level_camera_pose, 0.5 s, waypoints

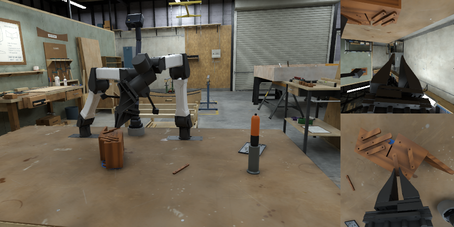R -247 271 1036, -20 94 -28, -76 3 65, 9. L -200 185 917, -79 54 -30, 24 -17 -96, 20. Camera 419, -1 21 98, 100 3 0
R438568509480594472424503565009 L450546479421554470524483404020

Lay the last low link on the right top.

R438571509477593472422500563000 L444556483418555482517494402020
